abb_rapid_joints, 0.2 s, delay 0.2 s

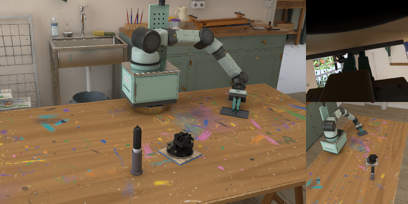R joints -103 89 -33 63 -13 72 -45, 192 429 21, 70 -52 -49, 59 81 0, 11. Camera 1626 -619 775, -86 34 -39, 35 94 4
MoveAbsJ [-103.5,89.1,-33.0,62.7,-13.0,71.5,-45.3], vmax, fine, tool0;
g_MoveTo 10.7;

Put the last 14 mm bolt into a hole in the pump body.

MoveAbsJ [-102.4,83.9,-32.5,68.4,-12.0,69.5,-45.8], vmax, fine, tool0;
g_MoveTo 0.5;
